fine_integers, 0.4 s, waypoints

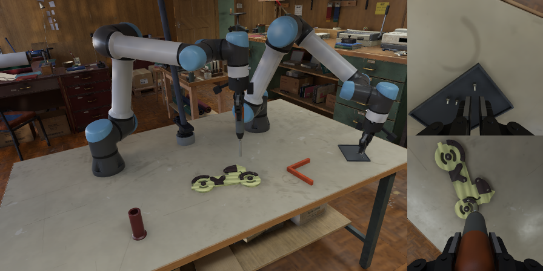R 429 80 1045, 1 1 -100, -80 60 0, 35. L 589 613 812, -15 -5 -99, 33 -95 0, 9. Camera 1285 -443 1445, -83 35 -44, 42 90 -7
42865,8048,104487,-13977,27989,57,3477,58881,61308,81194,30657,5144,-2368,907

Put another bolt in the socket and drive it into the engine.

42866,8054,104602,-13977,27988,60,108,58865,61296,80171,30606,5356,-2373,954
